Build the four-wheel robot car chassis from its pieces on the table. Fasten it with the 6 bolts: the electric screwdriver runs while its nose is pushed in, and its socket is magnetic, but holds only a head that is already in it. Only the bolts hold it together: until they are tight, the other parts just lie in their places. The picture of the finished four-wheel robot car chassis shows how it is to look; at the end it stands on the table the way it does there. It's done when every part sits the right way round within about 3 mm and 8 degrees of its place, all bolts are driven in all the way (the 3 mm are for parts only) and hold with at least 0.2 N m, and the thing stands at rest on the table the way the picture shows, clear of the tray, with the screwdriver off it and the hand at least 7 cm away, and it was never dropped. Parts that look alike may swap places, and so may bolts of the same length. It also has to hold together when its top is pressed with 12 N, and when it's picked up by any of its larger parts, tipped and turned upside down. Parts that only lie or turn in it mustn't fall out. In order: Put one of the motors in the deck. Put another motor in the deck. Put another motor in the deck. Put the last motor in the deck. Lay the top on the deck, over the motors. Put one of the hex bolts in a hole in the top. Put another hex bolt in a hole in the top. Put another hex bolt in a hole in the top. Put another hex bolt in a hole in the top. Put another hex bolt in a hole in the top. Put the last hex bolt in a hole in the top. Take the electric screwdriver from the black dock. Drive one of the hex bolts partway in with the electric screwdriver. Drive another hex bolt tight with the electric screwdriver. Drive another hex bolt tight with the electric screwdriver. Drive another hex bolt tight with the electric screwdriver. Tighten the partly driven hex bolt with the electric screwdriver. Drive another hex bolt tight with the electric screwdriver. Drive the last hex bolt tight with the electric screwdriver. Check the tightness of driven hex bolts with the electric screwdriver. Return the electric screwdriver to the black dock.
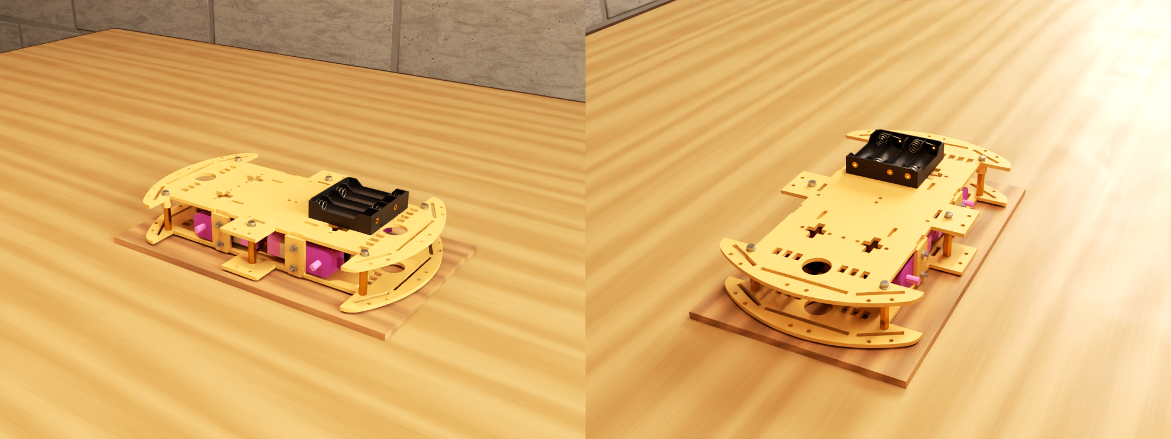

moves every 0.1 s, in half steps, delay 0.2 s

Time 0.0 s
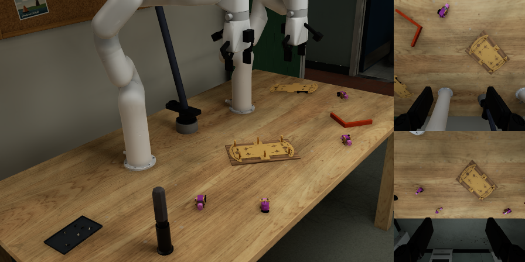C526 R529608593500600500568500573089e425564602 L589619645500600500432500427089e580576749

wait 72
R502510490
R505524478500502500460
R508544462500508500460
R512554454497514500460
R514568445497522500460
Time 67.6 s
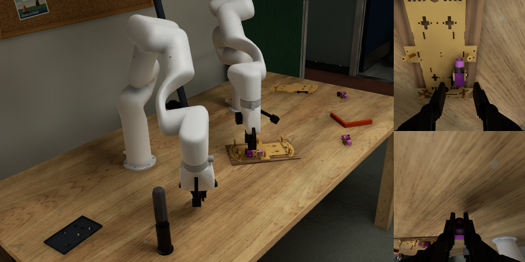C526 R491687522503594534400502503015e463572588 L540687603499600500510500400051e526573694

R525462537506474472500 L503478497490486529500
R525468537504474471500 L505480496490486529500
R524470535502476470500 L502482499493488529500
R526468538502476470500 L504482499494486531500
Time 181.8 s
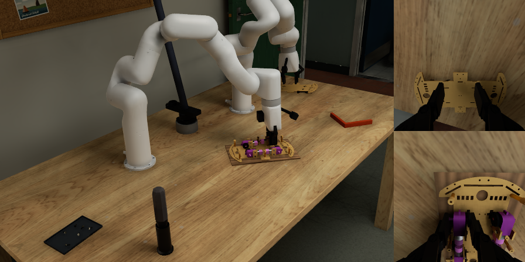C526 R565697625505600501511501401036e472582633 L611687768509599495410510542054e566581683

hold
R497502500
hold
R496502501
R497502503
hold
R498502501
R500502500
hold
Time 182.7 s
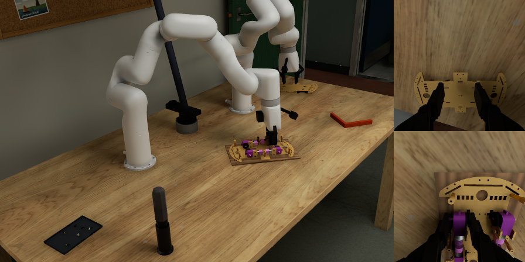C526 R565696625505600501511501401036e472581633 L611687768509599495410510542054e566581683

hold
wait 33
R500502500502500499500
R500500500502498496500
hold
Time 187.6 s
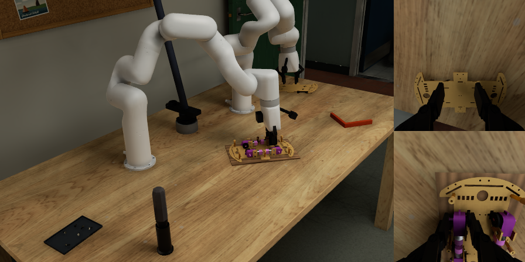C526 R564697625507600502512501401036e471581632 L611687768509599495410510542054e566581683

R500498500
hold
hold
hold
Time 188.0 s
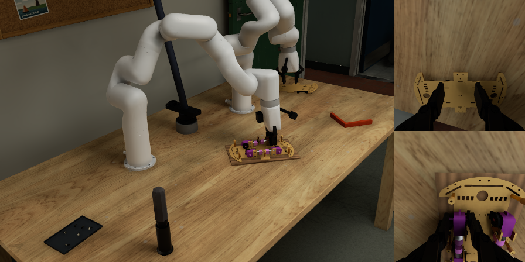C526 R564697625507600502512501401036e472581632 L611687768509599495410510542054e566581683

hold
hold
hold
hold
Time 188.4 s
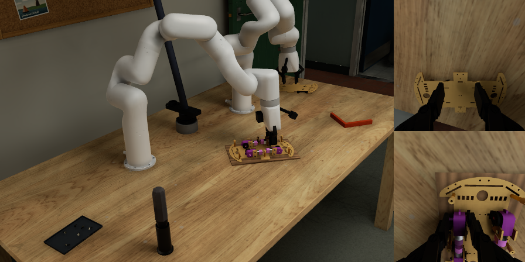C526 R564697625507600502512501401036e471581632 L611687768509599495410510542054e566581683

hold
hold
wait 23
R500500500500502500500
R500498503496504501500
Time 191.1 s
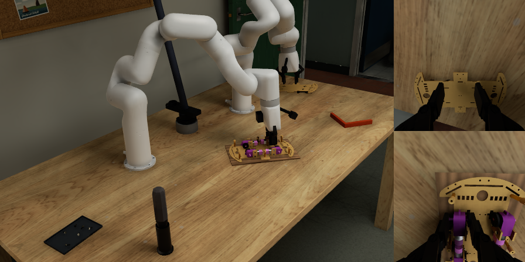C526 R564697625507600502512501401036e471581632 L611687768509599495410510542054e566581683

R500498503494506502500
R498498504493506504500
R498498501491508505500
R500496503493508504500
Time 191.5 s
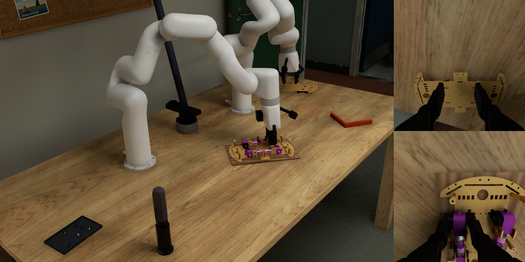C526 R564696626506600499509499400036e471581633 L611687768509599495410510542054e566581683

R500498503493508504500
R497502500493506504500
R498502501495504504500
R500502503
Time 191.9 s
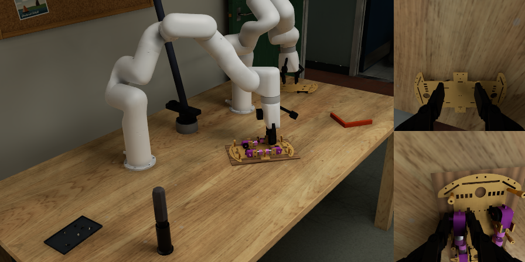C526 R564696626502600493503493400036e471583636 L611687768509599495410510542054e566581683

R500502500
R499506498
hold
R500502497
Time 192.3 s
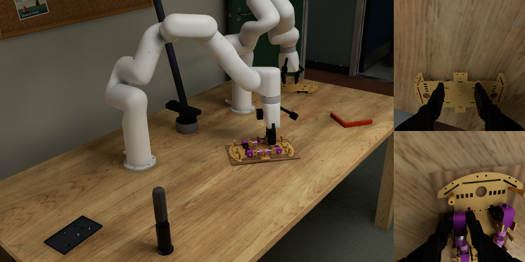C526 R564697626501600492502492400036e471583637 L611687768509599495410510542054e566581683

R500502497
R502502496
R503502497
hold
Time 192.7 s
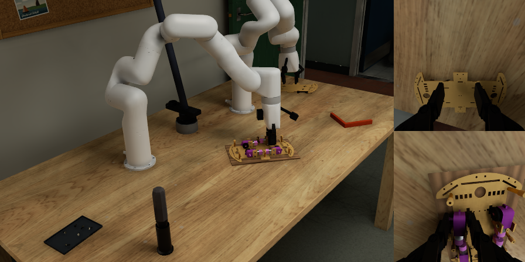C526 R564697626501600492502492400036e472584637 L611687768509599495410510542054e566581683

R502500499503496497500e498500501
R502500499506494495500
R500502497509492495500
R500502497507492496500
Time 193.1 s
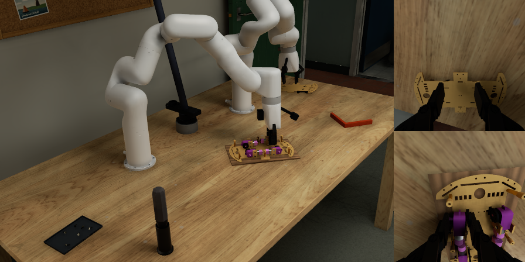C526 R565697626502600493504493400036e472584637 L611687768509599495410510542054e566581683

R499502498507492496500
R499502498509492495500
R499502498507494496500
R499504498504496499500
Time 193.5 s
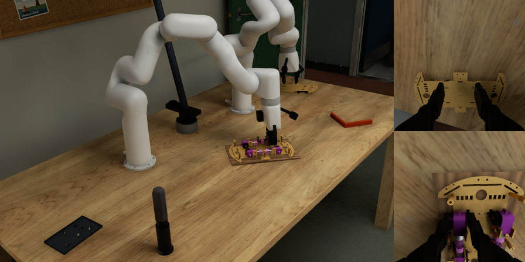C526 R565697625505600499510499400036e472582634 L611687768509599495410510542054e566581683

R497502500502498499500
hold
hold
hold
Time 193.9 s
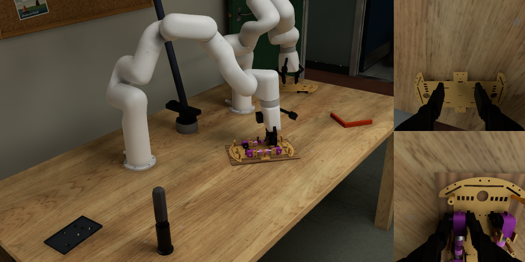C526 R564697625507600503512502401036e471581632 L611687768509599495410510542054e566581683

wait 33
R500502500
hold
hold
R500502500500500500514
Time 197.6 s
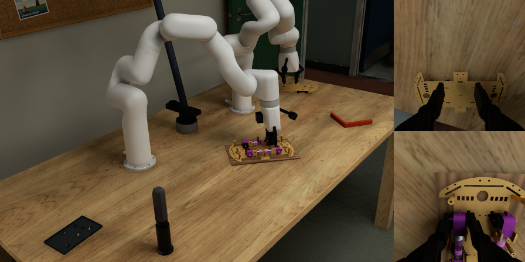C526 R564697625507600502512502401036e471581632 L611687768509599495410510542054e566581683

hold
hold
hold
hold
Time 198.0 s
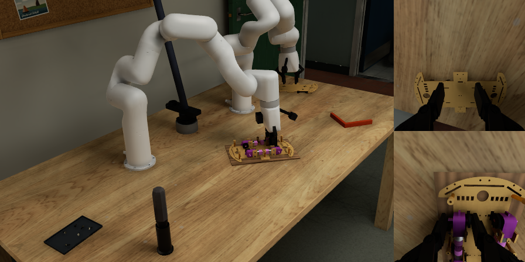C526 R564698625507600502512501401050e472581633 L611687768509599495410510542054e566581683

hold
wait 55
L500502500
L499516498
L497532497
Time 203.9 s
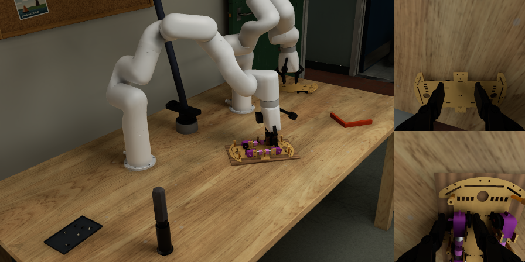C526 R564697625507600502512502401050e472581633 L611687768509599495410510542054e566581683

L497540497
L500538497
L502528499
L502522499
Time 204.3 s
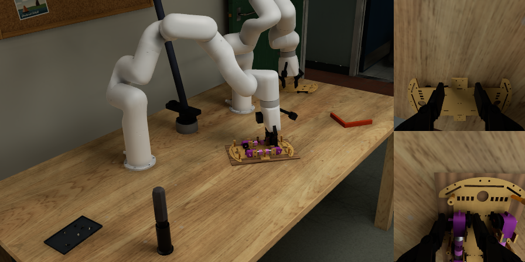C526 R564697625507600502512502401050e472581633 L611694767509599495410510542054e569579687

L503518500
L503514500
L502510499e503494513
L500508500
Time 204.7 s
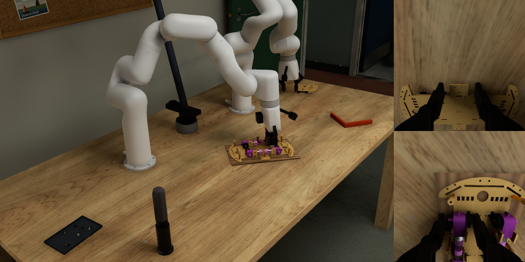C526 R564697625507600502512502401050e472581633 L612698767509599495410510542054e571579690

hold
L500502500
hold
L500500500500500500460
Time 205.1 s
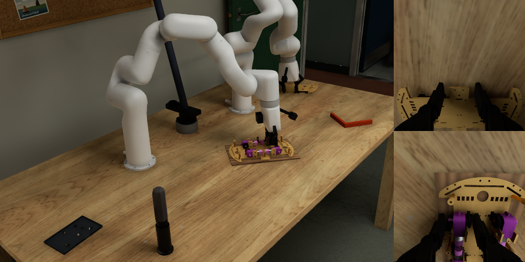C526 R564697625507600502512502401050e472581633 L612699767509599495410510542054e572578692

L500500500500500500460
L500500500500500500460
L500500500500500500460
L500500500500500500464
hold
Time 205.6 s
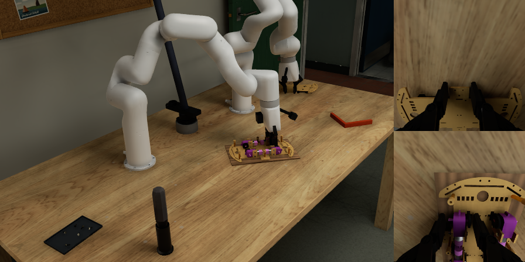C526 R564697625507600502512502401050e472581633 L612699767509599495410510542036e572578692

hold
hold
hold
hold
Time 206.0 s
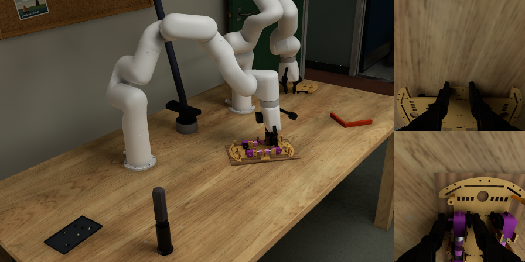C526 R564697625507600502512502401050e472581633 L612699767509599495410510542034e572578692

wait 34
R500490500 L500484500
R500476503 L500466500
R501458502 L502444499
R498448501500498500528 L502432499
R499440496505498496500 L504416492498500501500
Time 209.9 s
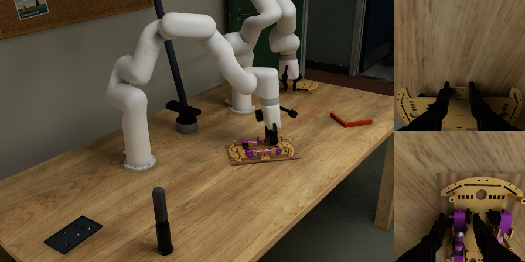C526 R564694625507600502512502401050e471580632 L612695767509599495410510542034e569578690

R498440491509498492500 L503406482497500503500
R499448486514498489500 L508408460494500505500
R501458486519498482500 L512416436488498510500
R499472486522498479500 L514430419483498517500
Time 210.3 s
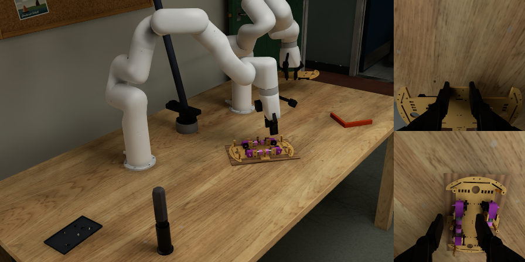C526 R564682624511599507514505401063e465575627 L612677764509599495410510542034e561583678

R497474484523496478500 L518434408478498521500
R497474484523496478500 L514446400476498525500
R496476485522496477500 L512452397475498526500
R497476484522498477500 L509458397473498527500
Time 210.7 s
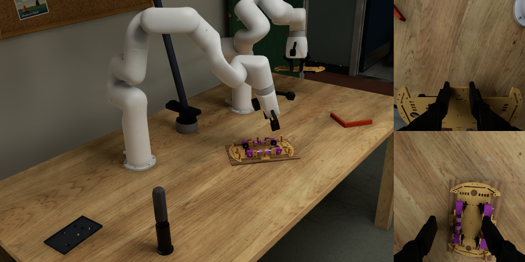C526 R564676621525594523518518403078e458569618 L615663747497598483408504539034e554587672

R496476483521498478500 L509458397473496527500
R496476480522496479500 L509458391475496526500
R498478481523496478500 L509460391475498526500
R496480480523496478500 L505462392473498527500
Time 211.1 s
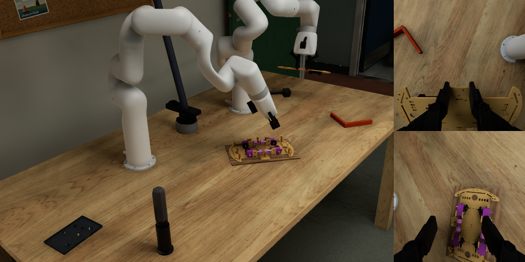C526 R563670618539584537524530408078e453566611 L617654725480592466407494537034e553584675

R495480478522496477500 L502462395474498529500
R498478476521498478500 L495462396476498527500
R497482477521498478500 L488462396476498527500
R499480480522496477500 L481462394475498526500
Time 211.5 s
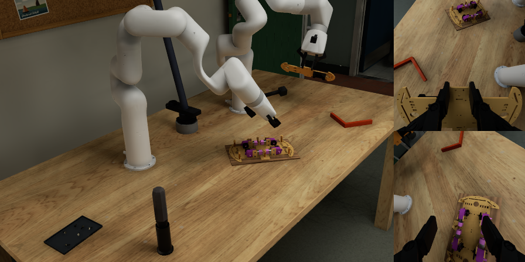C526 R562666613551570551532540414078e450565606 L617646704464580451409482538034e553581679

R498480478522496477500 L476466395476498527500
R494484477522498477500 L469466396476500527500
R494484477522498477500 L461466395477500529500
R494482477522498477500 L456468399477498529500
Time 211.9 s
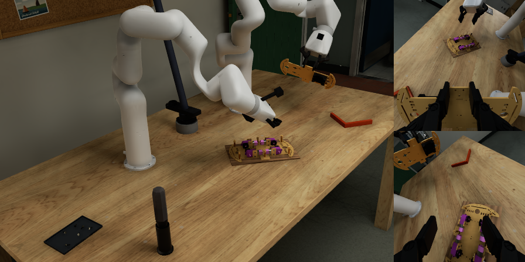C526 R562661608561549563542547422078e450566604 L612638679449560438414470541034e551579682

R495478475522498477500 L453470404477498529500
R494482474522498479500e535512502 L450472404476500527500
R495480475522496477500 L447474404477500529500
R495480478522496477500 L444474404479500528500
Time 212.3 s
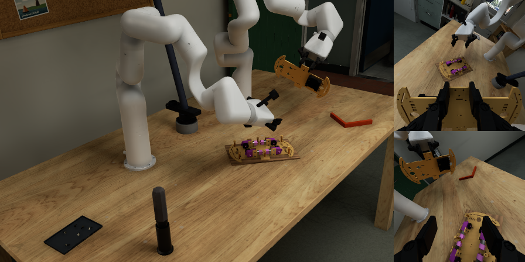C526 R561658604566531569550550429078e453566603 L603632661441542431420461545034e548578682

R497480477522498477500 L444474404479500528500
R498476478522498477500 L443476402482502525500e460502502
R499472480522498477500 L444480409485500520500
R510474490518498480500 L447488419490500513500
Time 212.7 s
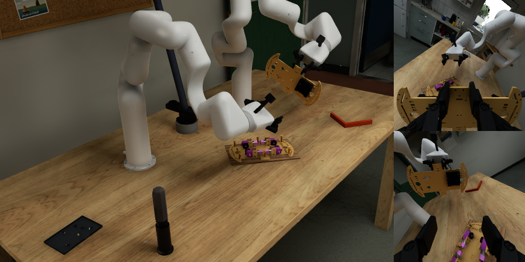C526 R560653599568509573559551438078e462570602 L592627641434519427429453552034e541578682

R519478505514498486500 L454494434494498508500
R525486521509498492500 L464498450e460508502
R522494518 L468502461
R518496519 L474502472
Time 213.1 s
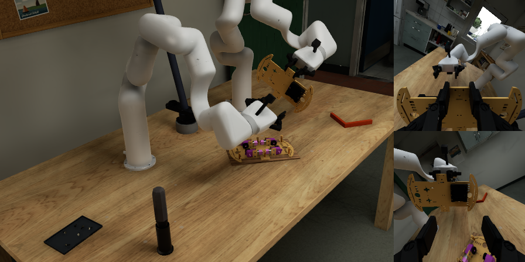C526 R562648598568492573566550444078e469573601 L582625626432509427433450555034e532578683

R514498517 L479504478
R510498515 L486502483
R507500512 L489502486
R505498506 L494502492
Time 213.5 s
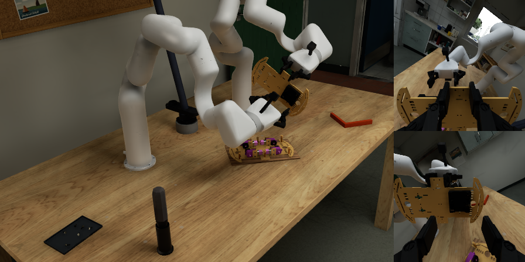C526 R566647601567491573567550445078e470574602 L576626620433509427433451555034e526580683

R503500503
hold
hold
hold
hold
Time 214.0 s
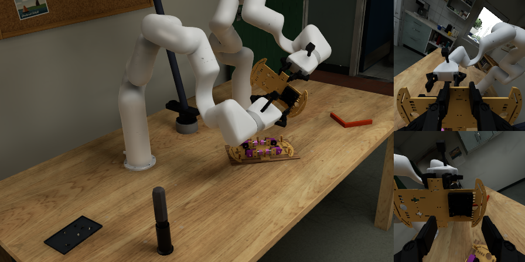C526 R567647603568491573567550445078e470574602 L575626618433509426433451555034e524580683

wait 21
R501500502
R510498510
R522498521
R527500530
R527500530500500497500
R522498526
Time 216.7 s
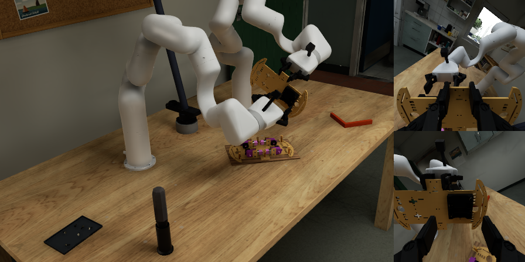C526 R569647605567491573567550445078e470574603 L575626618433509426433451555034e524580683

R518496522
R515498516
R513498513
R509500511
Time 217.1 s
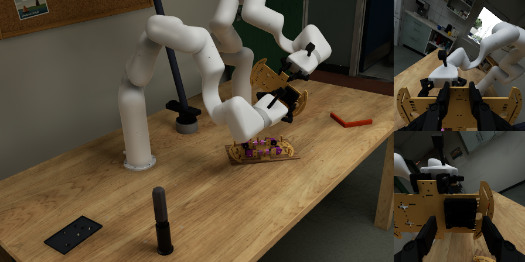C526 R574647610567490574567549445078e472575604 L575626618433509426433451555034e524580683

R508500509
R506500508
hold
R501500502
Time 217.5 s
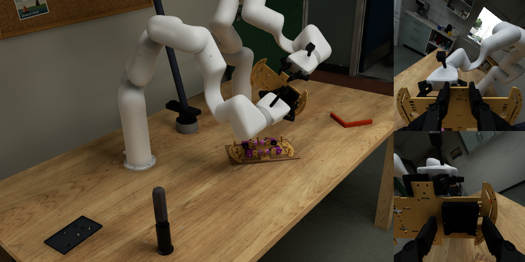C526 R576647612567490573567549445078e472575605 L575626618433509426433451555034e524580683

hold
R502500499500500500460
R502500499500500500460
R500500500500500500460
hold
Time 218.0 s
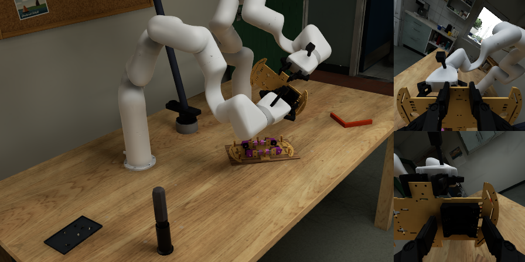C526 R577647613567490573567549445078e473575605 L575626618433509426433451555034e524580683

R500500500500500500460
R500500500500500500460
R500498500500500500490
R500498500500500500490
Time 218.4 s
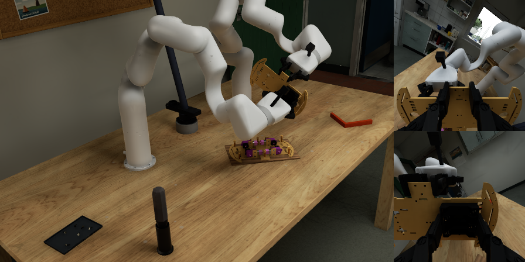C526 R577647613567490573567549445058e472575605 L575626618433509426433451555034e524580683

R500498500500500500490
hold
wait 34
L500500500500500500518
hold
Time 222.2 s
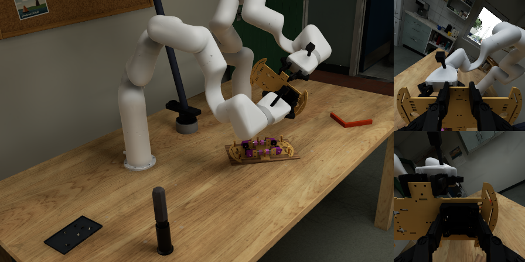C526 R577647613567491573567549445057e472575605 L575626618433509426433451555034e524580684

hold
R500502500
L500500500
hold
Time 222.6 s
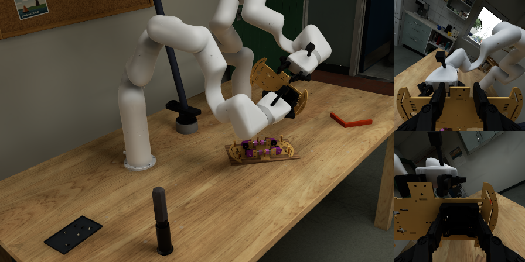C526 R577646613567490573567549445057e472575605 L575626618433509426433451555053e525580684

L507500505
L517498517
L532496533500500500504e531498490
L541496544
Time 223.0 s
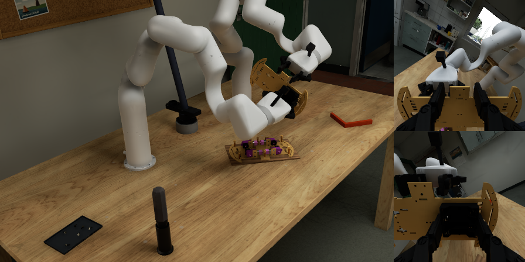C526 R577647613567490573567549445057e472575605 L576626619433509426433451555052e525580683

L545498558
L545504577
R497506503496500501500 L541512588e560494497
R492518506486500501500 L532520596
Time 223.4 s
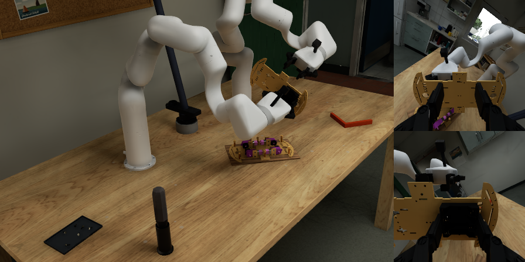C526 R577647613567491573567549445057e472575605 L586626632433509426433451555056e536578683

R490524510473500502500 L527524599
R492522509466500502500 L526524601
R495518507463500502500e469482513 L523524600e569492521
R494518505463498505500 L523526600
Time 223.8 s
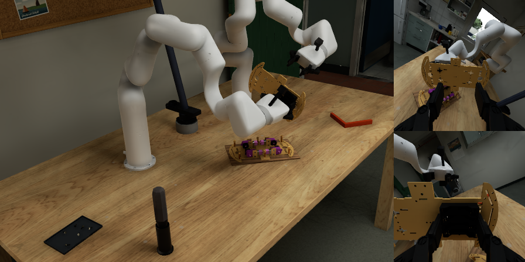C526 R575651615567503574567540437057e469573607 L592630653433509426432451555056e548576684

R494516505463496505500 L523528597
R494514502463496502500 L523528595
R493516504463494502500 L519526583e563504526
R492516506463492505500 L516520570
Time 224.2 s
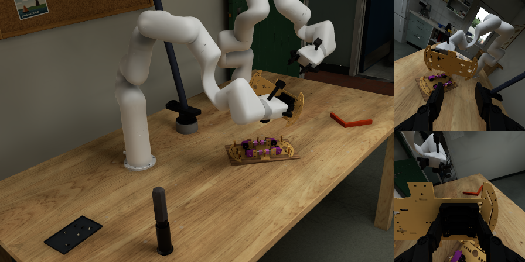C526 R574655615565525572568522430057e462570608 L597636673433509426433451555056e562575691

R494516505463492505500 L512518555
R494514505464490504500 L510514544
R494516505464490504500 L504510527
R494516505464488506500 L503504513
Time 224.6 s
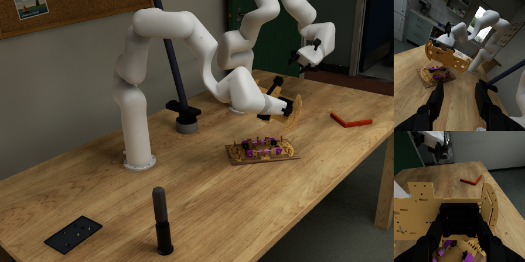C526 R572658616560544566572505431057e458568609 L600640686433509426433451555056e571576695

R494516505464488506500
R494514502465486505500
R494518505467484507500
R494518505467484507500
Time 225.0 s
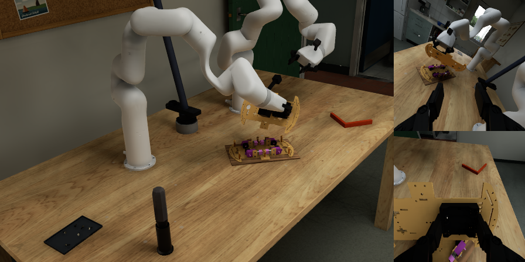C526 R571661617553563557578491438057e455567609 L600640687433509427433451555056e573576695

R494518505468484508500
R494516502468484508500
R494516502469482510500
R494516502469480510500
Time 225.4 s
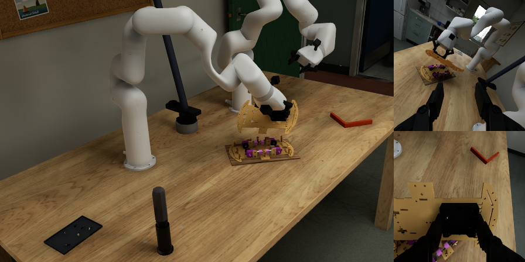C526 R570665618543578546586482452057e456567611 L600640687433509427433451555056e572576695

R493516501470480511500e509506521
R494516499470480511500
R494518502472478513500
R496516501472478513500
